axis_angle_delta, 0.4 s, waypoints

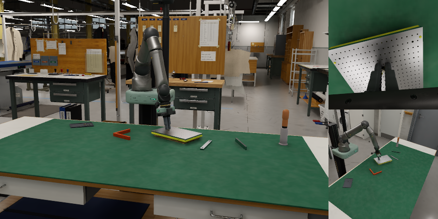R 453 297 47, 13 17 -98, -80 60 0, 6. Base. Camera 2292 728 532, -95 -24 -20, -24 97 1

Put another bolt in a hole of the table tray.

position: 0.0 0.0 -0.1; gripper: 2.1
